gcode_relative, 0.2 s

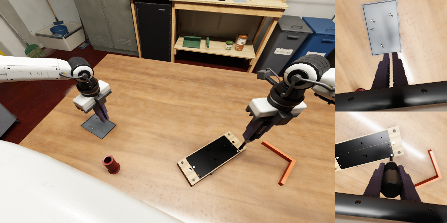R 501 -137 166, 0 0 -100, 51 -86 0, 30. L 403 445 87, 1 6 -100, 99 -12 0, 7. Base. Head 23 50. Camera 141 30 613, 59 25 -77, 39 -92 0

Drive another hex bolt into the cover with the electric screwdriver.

T1 G91 G1 X0.0 Y0.0 Z0.0 A0.0 B0.0 C0.0 S20.0
T2 G91 G1 X-6.4 Y28.8 Z-1.3 A-1.1 B0.2 C18.4 S8.7
